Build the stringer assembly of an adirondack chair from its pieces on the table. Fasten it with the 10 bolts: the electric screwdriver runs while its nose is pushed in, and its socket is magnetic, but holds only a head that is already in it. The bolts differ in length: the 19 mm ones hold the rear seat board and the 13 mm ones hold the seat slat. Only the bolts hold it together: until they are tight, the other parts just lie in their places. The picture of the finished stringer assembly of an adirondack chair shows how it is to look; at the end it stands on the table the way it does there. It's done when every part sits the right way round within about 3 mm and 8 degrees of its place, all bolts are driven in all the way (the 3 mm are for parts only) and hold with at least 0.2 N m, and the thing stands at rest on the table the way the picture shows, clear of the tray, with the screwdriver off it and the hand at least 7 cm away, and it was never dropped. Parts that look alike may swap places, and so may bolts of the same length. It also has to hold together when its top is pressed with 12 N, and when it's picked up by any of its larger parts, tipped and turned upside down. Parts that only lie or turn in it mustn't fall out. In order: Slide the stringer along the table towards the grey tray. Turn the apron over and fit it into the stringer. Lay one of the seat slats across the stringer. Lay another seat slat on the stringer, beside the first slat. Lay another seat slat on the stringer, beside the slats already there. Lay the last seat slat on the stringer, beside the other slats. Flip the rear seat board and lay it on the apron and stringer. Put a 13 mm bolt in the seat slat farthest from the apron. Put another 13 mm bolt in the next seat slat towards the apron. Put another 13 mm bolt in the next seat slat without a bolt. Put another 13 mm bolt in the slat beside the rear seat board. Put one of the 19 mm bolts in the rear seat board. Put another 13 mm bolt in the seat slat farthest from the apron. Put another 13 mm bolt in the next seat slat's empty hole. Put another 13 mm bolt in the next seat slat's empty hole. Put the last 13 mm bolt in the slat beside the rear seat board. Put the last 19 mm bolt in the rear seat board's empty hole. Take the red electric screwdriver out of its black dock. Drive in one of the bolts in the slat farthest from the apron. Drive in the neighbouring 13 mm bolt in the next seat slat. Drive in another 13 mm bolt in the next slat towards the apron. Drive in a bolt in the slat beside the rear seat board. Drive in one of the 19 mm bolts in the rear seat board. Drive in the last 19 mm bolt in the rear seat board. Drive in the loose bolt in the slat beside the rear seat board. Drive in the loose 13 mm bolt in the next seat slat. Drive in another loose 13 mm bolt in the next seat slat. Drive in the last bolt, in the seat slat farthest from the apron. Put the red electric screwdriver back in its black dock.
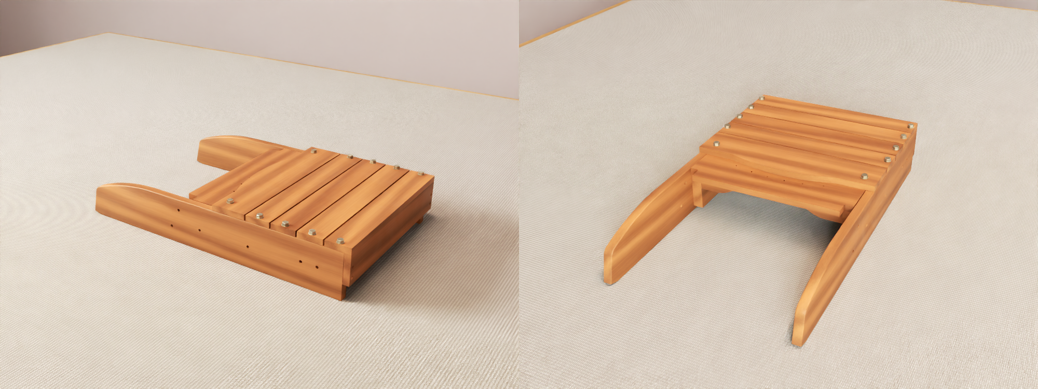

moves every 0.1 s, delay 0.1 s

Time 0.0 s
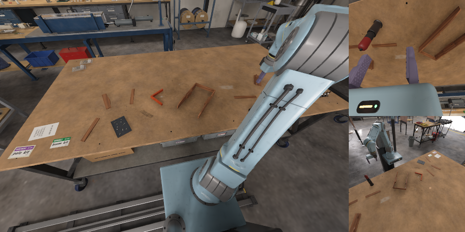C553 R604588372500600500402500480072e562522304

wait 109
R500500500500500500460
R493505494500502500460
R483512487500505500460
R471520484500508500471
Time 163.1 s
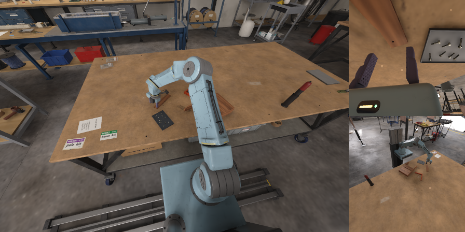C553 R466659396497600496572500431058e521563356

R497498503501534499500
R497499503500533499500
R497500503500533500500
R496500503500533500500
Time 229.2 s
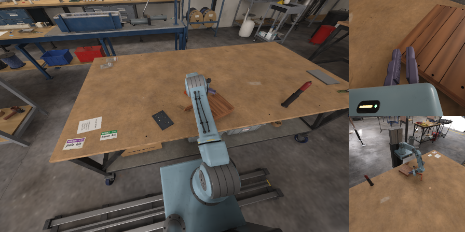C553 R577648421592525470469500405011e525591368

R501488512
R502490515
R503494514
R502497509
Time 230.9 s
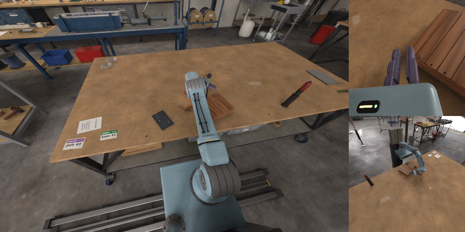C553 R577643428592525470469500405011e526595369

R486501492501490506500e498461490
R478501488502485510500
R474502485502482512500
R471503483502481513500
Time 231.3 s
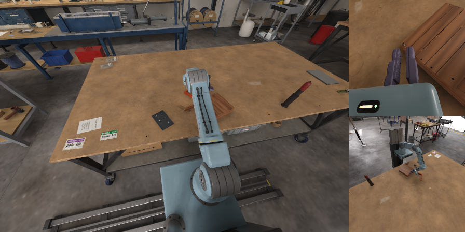C553 R571644424593535486485499401011e525582366

R467503481501478514500
R463505478499475516500
R461505476497473517500e513455471
R460505475495473518500
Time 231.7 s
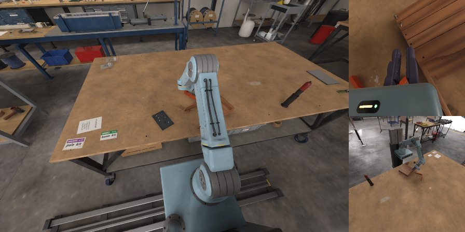C553 R558645416585551513515500401011e526560355

R460505475493473517500
R459505475492473516500
R459506474490473515500
R459505473488473514500
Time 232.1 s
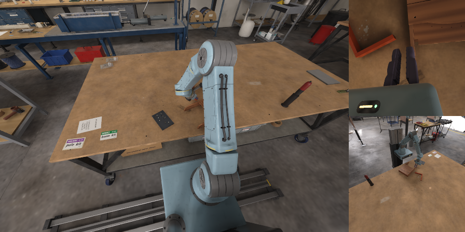C553 R538647404554574539558500419011e531544343

R458504472487472513500
R457504472486472511500e515489488
R457505472485472509500
R459506472483473508500
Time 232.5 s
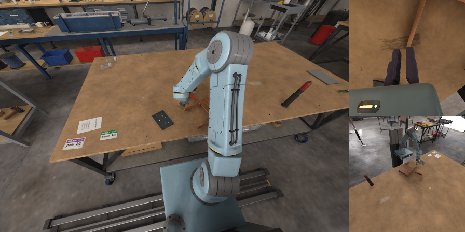C553 R519649391523589539587500450011e537537336

R459506471483473507500
R460506471482473505500
R460506470482472503500
R461506469482472501500e509520522
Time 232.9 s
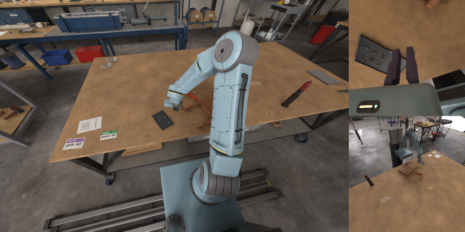C553 R501651378503598520599500489011e541538336

R463508469482474499500
R467511472483476498500
R476514480488482498500
R489516491494492499500
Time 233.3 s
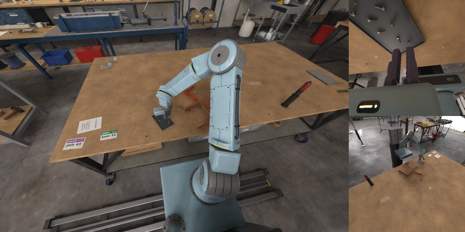C553 R486655365501600496596500527011e542547346

R497513498
R500506501
hold
hold
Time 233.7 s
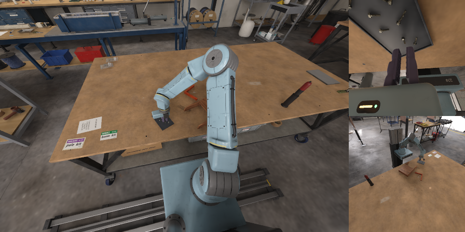C553 R484659363502600493595500530011e539551350

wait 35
R499503502
R498510507
R497514509
R498512507
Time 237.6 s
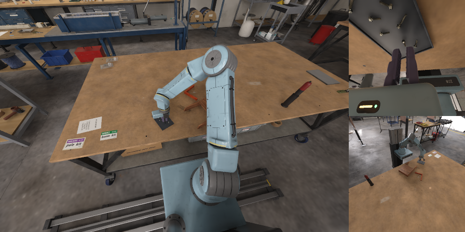C553 R484661365502600493595500530011e538553351

R499508503
R500505501
R500504500
R500503500
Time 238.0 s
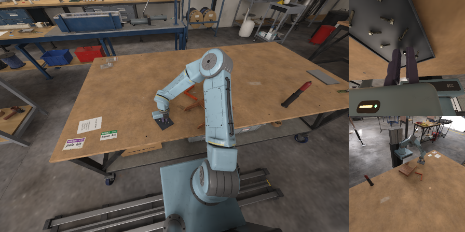C553 R483665367502600493595500530011e537556353

R500503500
hold
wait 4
R499500500
R498500499500500500489
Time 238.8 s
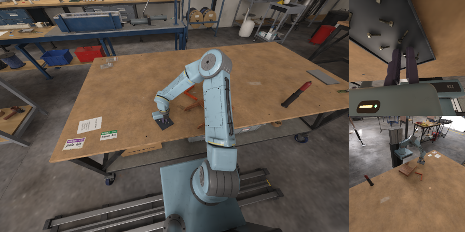C553 R483666367502600493595500530011e537557354

hold
R499500500
hold
hold
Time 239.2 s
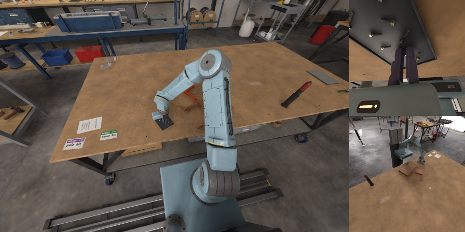C553 R483666367502600493595500530006e536557354

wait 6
R500499500
R501489501501501500500
R504478504502504500500
R517475512506513501500
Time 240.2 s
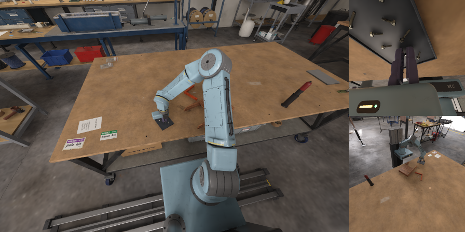C553 R483665367502600493595500530006e537555353

R531480522510522502500
R539485527513527501500
R541489528514529500500e508479480
R541490529514530498500
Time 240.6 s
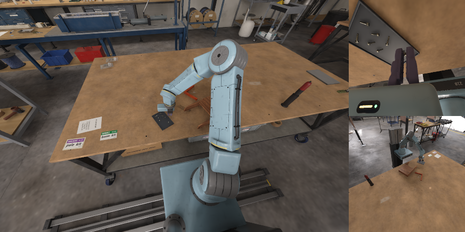C553 R494655375500600507600500501006e543545344

R541489529514529497500
R542488531514529495500
R543488530513529493500
R544489530512530491500
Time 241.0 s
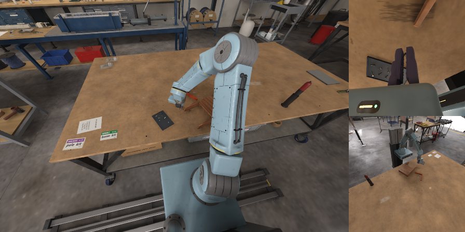C552 R512651388511596525591500458006e542539338

R545488530512530490500e492503503
R545489528511529489500
R545490527509530488500
R543491525507530487500
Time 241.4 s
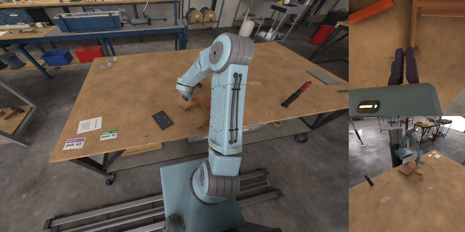C553 R532646401537588530563500422006e539539338

R545491524506530486500
R545493523504529485500
R544495524502529485500
R542496524501529486500
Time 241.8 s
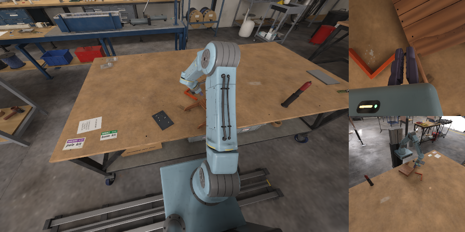C552 R551642411563576515522500403006e535547346

R541496523500528486500
R536501519498524487500
R529508516497521489500
R518513510498514493500
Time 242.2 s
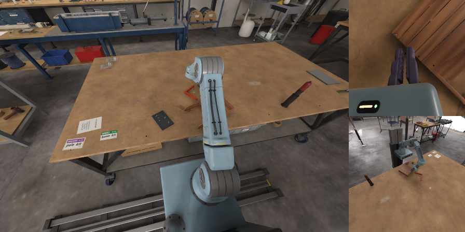C553 R569640421577562485481500402006e532566359

R507516504499506497500
R501511500
hold
hold
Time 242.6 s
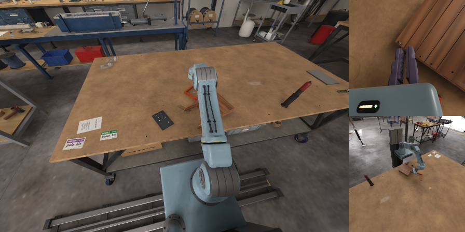C553 R574646424578556474468500405006e532578365

hold
hold
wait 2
R499501496
R498503490e504491496
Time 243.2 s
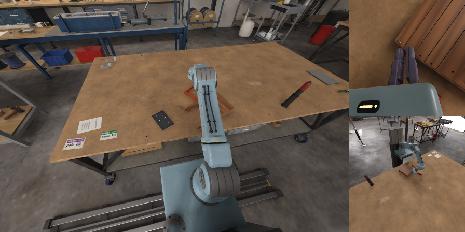C553 R574646424578557474469500405006e532578365

R498504487
R499504487
R499504490
R499504495
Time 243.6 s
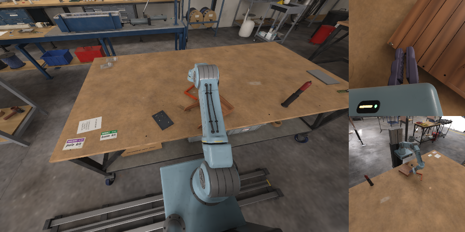C553 R573647419578556474469500405006e533574363

R500504499
R500504499
R500502499
hold
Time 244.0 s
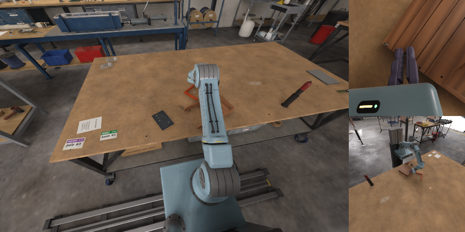C553 R573649417578556474469500405006e533574363

hold
hold
hold
hold
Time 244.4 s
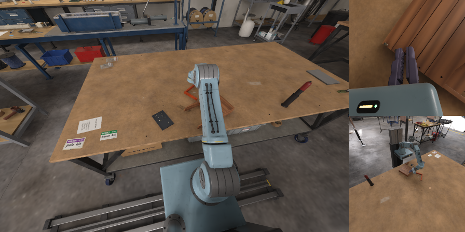C553 R573649417578556474469500405006e533574363

R498502500
R497502501
hold
R497502501
R496502502
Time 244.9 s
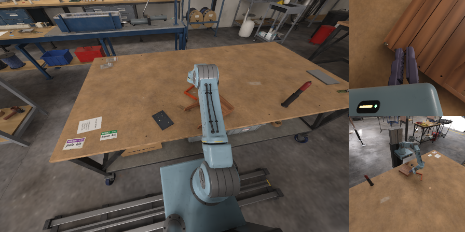C552 R573649417579556474468500405006e533574364

hold
R497501501
R498501500
R499501500
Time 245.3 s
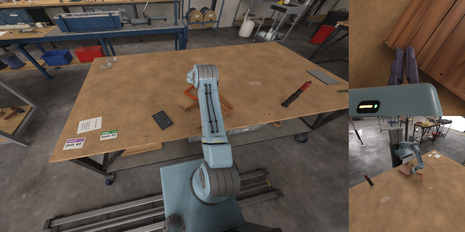C553 R572649418579556474468500405006e532575364

R500501500
R502501499
R501501499499500498500
R500500500497500493500
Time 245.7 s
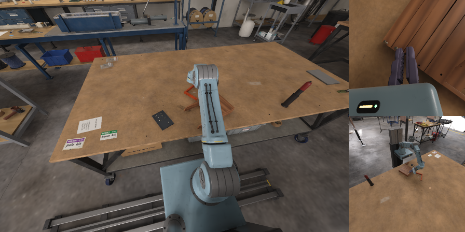C553 R572649418578556474469500405006e533574363

R498500500496500489500
R498501500496500488500
R498500501496500488500
R498500501496500488500
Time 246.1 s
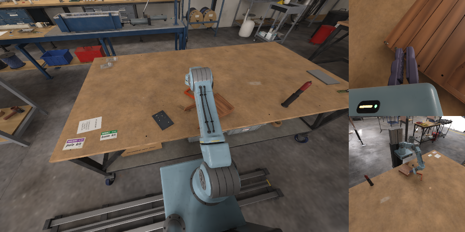C553 R572649418585544472469500405006e527580365

R498500501496500489500
R498499501496500490500
R499500500498500493500
R499500500
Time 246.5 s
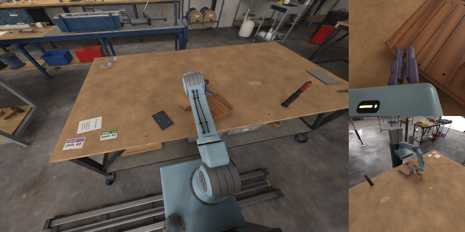C553 R571649418591528470469499405006e521588367

R500499500500500499500
hold
hold
R500500500500500500515
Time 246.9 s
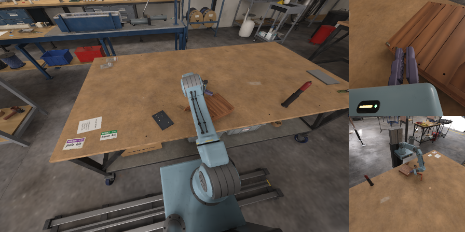C553 R571649418592525470469500405006e520589367

R500500500500500500505
hold
hold
hold
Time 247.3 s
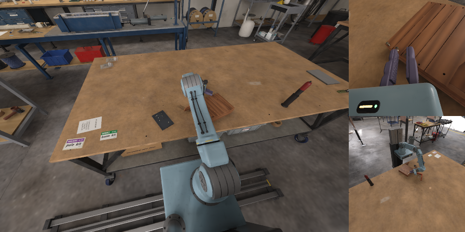C553 R571649418592525470469500405010e520589367

hold
R500499500
R500496499
R500492502
R500488508
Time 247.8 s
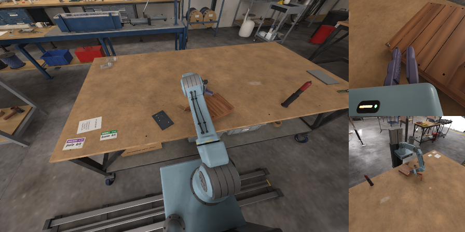C553 R571649418592525470469500405011e520589367

R501489513
R503492515
R503496513
hold
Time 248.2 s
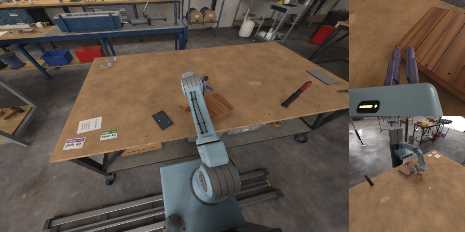C553 R571644423592525470469500405011e520591367

R501500501
hold
hold
hold
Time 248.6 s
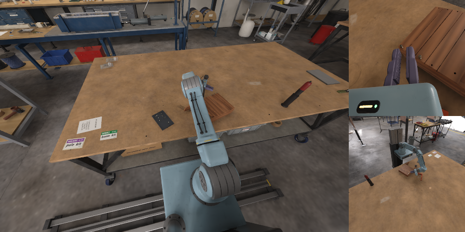C553 R572644424592525470469500405011e521592368

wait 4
R499500500
R489501496501499504500
R477503490503499509500
R465504483505499514500
R457506480505498517500e498459485
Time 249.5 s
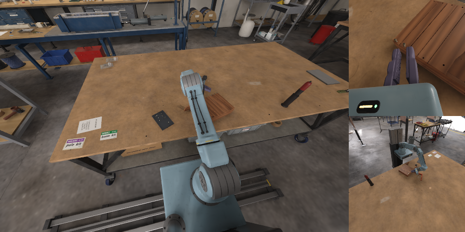C553 R565645421590534472470500405011e519587366

R454506478505498519500
R455505478506498519500
R454504477506498519500
R453504478505498519500
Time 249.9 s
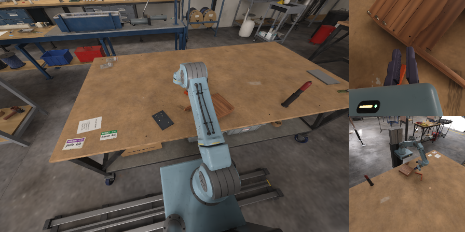C553 R548647413580556478473500404011e519570359

R454505478505498520500
R455505477505499520500
R454505477505499519500e511478487
R453506478504498519500
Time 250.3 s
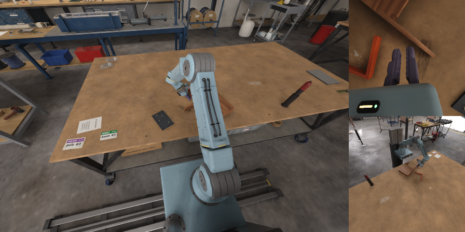C553 R525649402558580486476500403011e521557352

R454506478504498520500
R454506477504498520500
R454505478504498520500
R453504480504498519500
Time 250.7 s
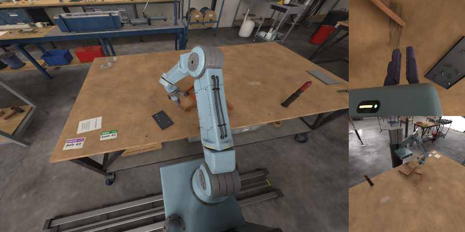C553 R505651391533594493480500402011e525550347

R453504479504499519500
R453504478503499520500
R457506480503498518500
R461510483503498516500
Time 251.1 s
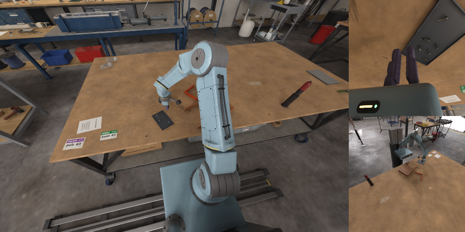C553 R484653382506600499482500402011e526546344

R475514489502499511500
R492516496
R500511500
hold
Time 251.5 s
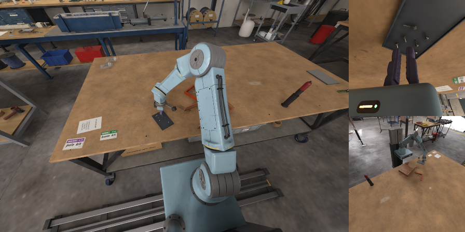C553 R476658378493600501484500401011e525547345

R501501501
hold
hold
R500500500
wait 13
R502503499
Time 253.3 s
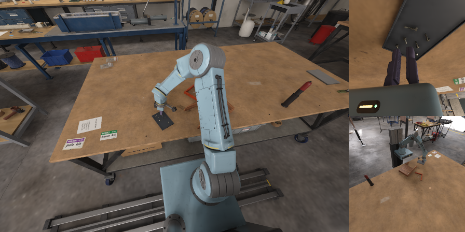C553 R476659378493600501484500401011e525548346

R507510498500501500500
R510515497
R507512498
R503508499e503505505
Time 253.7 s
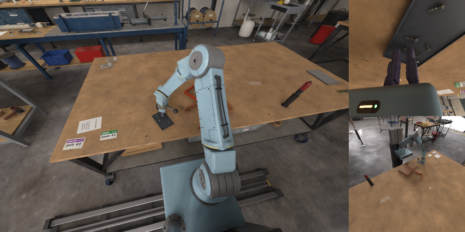C553 R479663377493600501483500401011e525549347

R501505500
R500504500
R499503500
R500503500
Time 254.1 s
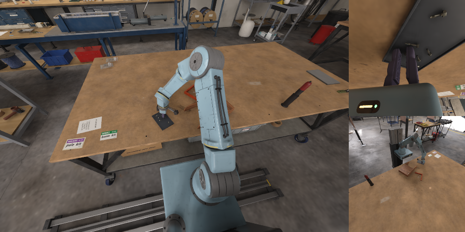C553 R479665377493600501483500401011e526551348

hold
hold
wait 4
R500500501500500500489
hold
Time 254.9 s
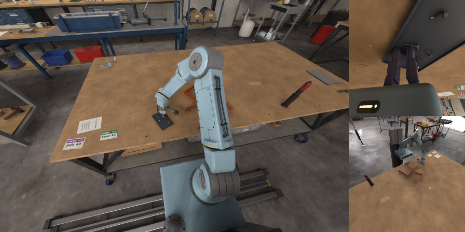C553 R479666377493600501483500401011e526551349

hold
hold
hold
hold
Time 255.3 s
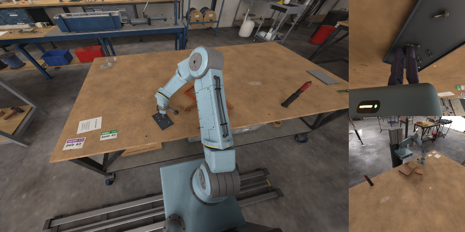C553 R479666377493600501483500401006e526551349

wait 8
R502491501
R505479503499501499500
R518477509498501494500
R534482516498501488500
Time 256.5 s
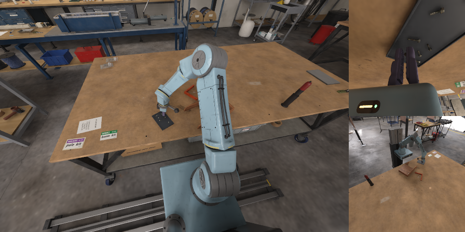C552 R481660378495600501482500402006e528549347

R544487521497502485500
R547487523497502485500
R548488524497502485500
R547489522497502484500
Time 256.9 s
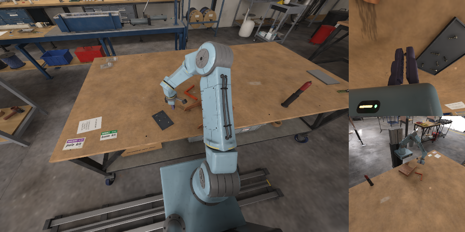C553 R497655386513599497480500402006e531547345

R547490522496502484500
R547491524496502484500
R547492523496502484500
R546493521496502484500
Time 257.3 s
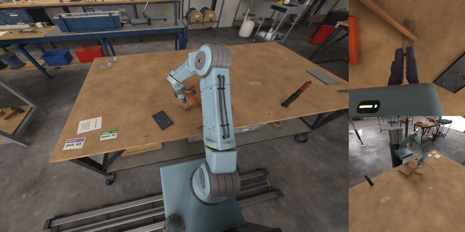C553 R520650397537592490476499403006e531549347

R547492521496502484500
R548492522496502484500
R548491523496502484500e500519514
R547491522496501484500
